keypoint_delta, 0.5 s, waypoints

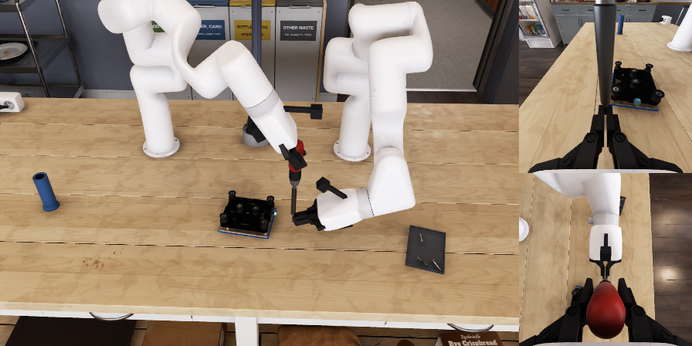R 81 639 858, 50 86 -2, -3 0 -100, 34. L 107 844 858, -93 36 5, 5 0 100, 3. Camera 936, 0 63 78, 100 1 0

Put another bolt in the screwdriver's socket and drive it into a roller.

R502499483490500498503500568 L494500466514499550505498561
